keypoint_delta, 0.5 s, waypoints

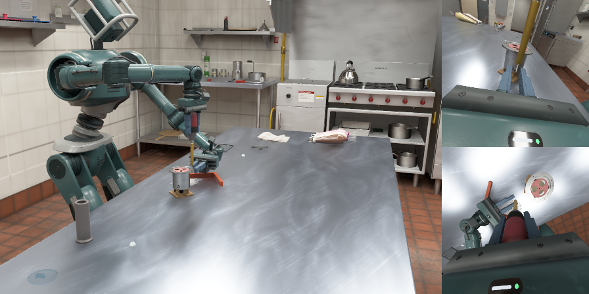R -102 326 1610, 0 100 -1, -63 0 -78, 35. L -99 482 1618, -39 8 -92, -92 0 40, 16. Base. Camera 553, 0 24 97, 100 -1 0

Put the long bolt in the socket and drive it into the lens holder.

R476459448477499473521499528 L491488481472519516530520491
